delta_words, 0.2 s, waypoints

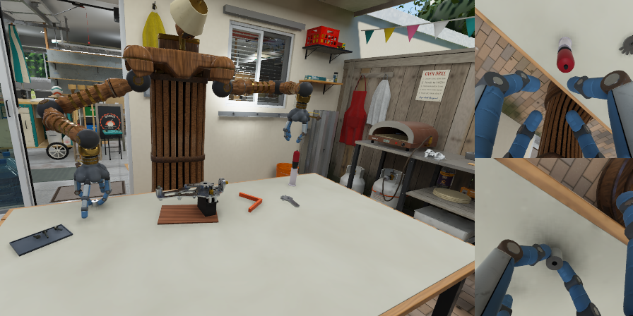R -596 514 946, 0 100 0, 97 0 23, 20, tips 0 -19 179, 119 0 176, 0 20 179, -119 0 176. L 357 245 1384, -5 99 13, 43 14 -89, 61, tips 0 40 179, 41 0 179, 0 -40 179, -41 0 179. Base. Camera 540, 2 27 96, 100 -7 0

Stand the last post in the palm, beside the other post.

R up 9 close 15t500508496i497500502m500488494r503500502 L right 0 close 1t500500500i501500499m499500499r500500500 B500500500
